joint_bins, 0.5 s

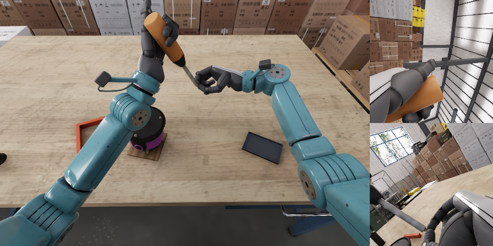R joints 58 10 -17 59 95 -74 8, 607 -32 161, -45 86 -22, 88 47 0, 0, tips 18 39 106, 20 51 108, 7 45 63. L joints 41 10 -34 101 30 11 116, 566 8 371, 0 -68 73, -99 -8 -8, 0, tips 65 -96 78, 20 -28 80, 4 -26 67. Torso joints 212. Base. Head 0 50. Camera 186 0 501, 64 0 -77, 0 -100 0

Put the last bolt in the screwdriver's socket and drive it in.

128 128 127 133 127 129 134 2 128 128 128 128 128 128 128 128 128 128 128 128 128 128 128 128 0 128 128 128 128 128 128 128 128 128 128 128 128 128 128 128
